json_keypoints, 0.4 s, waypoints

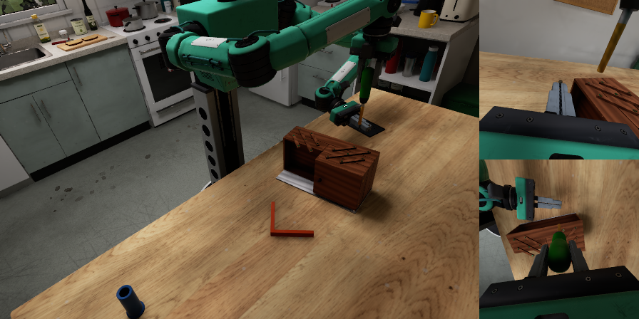R 587 72 1144, 0 -1 -100, 99 14 0, 34. L 584 127 951, 98 -17 -14, -17 -99 0, 2. Base. Camera 1002 -740 1544, -63 47 -61, 65 75 -10
{"right": {"points": [586.9, 72.8, 1264.4, 560.1, 68.0, 1144.5, 613.7, 75.5, 1144.4]}, "left": {"points": [467.0, 147.5, 968.1, 582.2, 116.5, 951.3, 585.9, 137.7, 951.3]}, "base": [0.0, 0.0, 0.000]}

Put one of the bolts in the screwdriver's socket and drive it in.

{"right": {"points": [591.8, 122.1, 1264.8, 582.2, 120.3, 1144.8, 602.4, 123.2, 1144.9]}, "left": {"points": [466.5, 147.8, 967.5, 581.8, 116.9, 951.2, 585.3, 136.6, 951.1]}}
